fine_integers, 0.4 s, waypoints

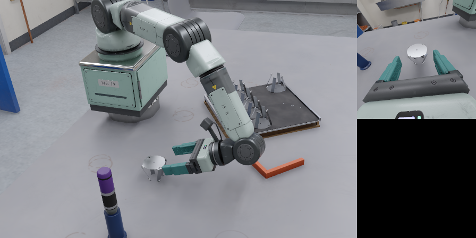R 299 -340 75, -95 -7 -31, -7 100 0, 82. Camera 714 -1230 812, -34 78 -52, 93 36 -7
29892,-33999,7462,711,-18831,456,8161

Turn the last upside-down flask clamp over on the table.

25925,-34204,6284,638,-18831,395,7861
